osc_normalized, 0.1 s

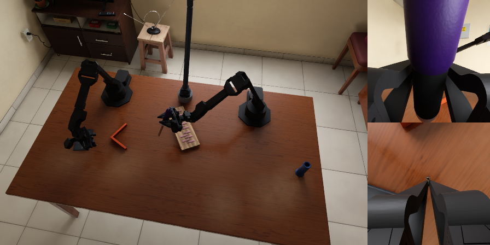R 488 -456 54, -5 23 -97, 80 59 10, 2. L 373 -70 250, 46 -82 35, -87 -49 0, 29. Camera 1114 200 1395, -54 -10 -83, -18 98 -1

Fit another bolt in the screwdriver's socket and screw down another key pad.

[-0.011, 0.144, 0.000, 0.068, 0.028, -0.017, 1.00, 0.007, -0.063, -0.003, -0.067, -0.038, -0.011, 0.41]
